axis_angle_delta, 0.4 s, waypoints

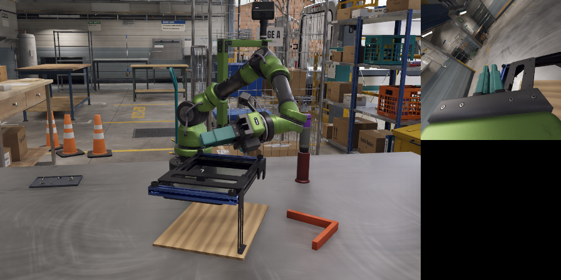R 336 -367 233, -54 -83 -15, -64 52 -56, 6. Camera 859 -1052 431, -58 78 -22, 80 60 0

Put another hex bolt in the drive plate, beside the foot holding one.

position: 5.6 0.5 -2.0; rotation: 0.56 0.79 0.24 21.5; gripper: 0.0
